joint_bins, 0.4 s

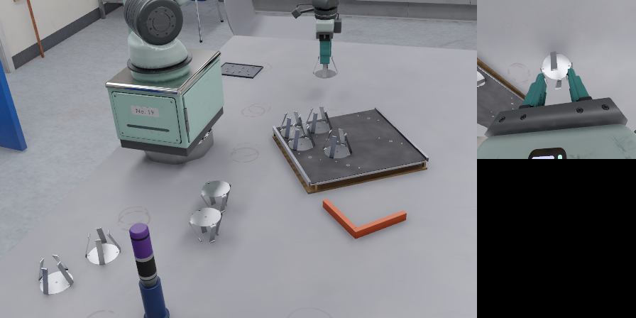R joints -48 51 9 91 -11 39 53, 318 403 128, 0 0 -100, -16 99 0, 43. Camera 714 -1230 812, -34 78 -52, 93 36 -7

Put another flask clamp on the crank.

147 108 110 164 149 110 158 90
